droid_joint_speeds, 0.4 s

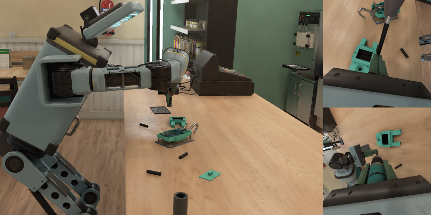R joints 123 3 -84 77 -77 58 -109, 515 180 220, -1 64 -77, 1 -77 -64, 37. L joints 76 60 -42 94 110 -80 113, 512 294 98, 1 -69 -72, -100 -1 0, 1. Torso joints 356. Base. Camera 293 -1575 578, 9 96 -26, 100 -9 2

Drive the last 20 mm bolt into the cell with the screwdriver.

[-0.01, 0.00, -0.01, 0.00, -0.01, -0.01, 0.00, 1.00, 0.00, 0.00, 0.00, 0.00, 0.00, 0.00, 0.00, 0.99, 0.000, 0.000, 0.000, 0.000]
